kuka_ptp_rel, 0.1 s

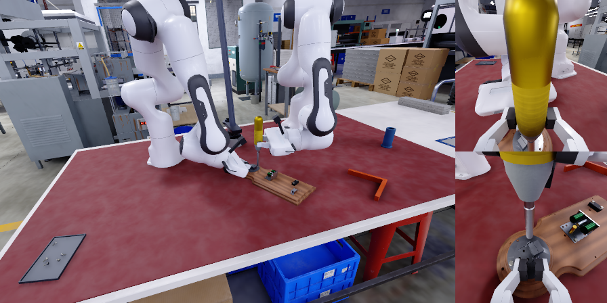R joints 9 24 24 153 121 51 -1, 316 -43 46, 0 88 -47, 100 0 0, 9. L joints 35 23 -9 150 102 92 9, 315 15 140, -26 -96 1, -96 26 1, 33. Camera 1099 -320 519, -87 22 -44, 28 96 -6

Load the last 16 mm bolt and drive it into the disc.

R: GRIP(9.3)
L: GRIP(0.0)
